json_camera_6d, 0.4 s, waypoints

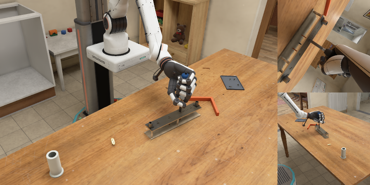R 155 42 965, -24 69 -68, 96 25 -8, 0, tips 49 91 145, 29 59 91, 8 55 93, -14 51 86, -32 49 81. Base. Camera 717, 1 -84 -55
{"arm": {"position": [0.155, 0.042, 0.965], "rotation": [-0.114, 0.675, 0.729, 0.964, 0.254, -0.085], "gripper": 0.000, "thumb": [0.049, 0.091, 0.145], "index": [0.029, 0.059, 0.091], "middle": [0.008, 0.055, 0.093], "ring": [-0.014, 0.051, 0.086], "little": [-0.032, 0.049, 0.081]}, "base": [0.000, 0.000, 0.000]}

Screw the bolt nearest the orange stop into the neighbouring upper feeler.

{"arm": {"position": [0.154, 0.043, 0.967], "rotation": [-0.120, 0.682, 0.722, 0.962, 0.259, -0.084], "gripper": 0.000, "thumb": [0.049, 0.092, 0.145], "index": [0.030, 0.067, 0.084], "middle": [0.008, 0.065, 0.085], "ring": [-0.014, 0.060, 0.079], "little": [-0.032, 0.058, 0.071]}, "base": [0.000, 0.000, 0.000]}
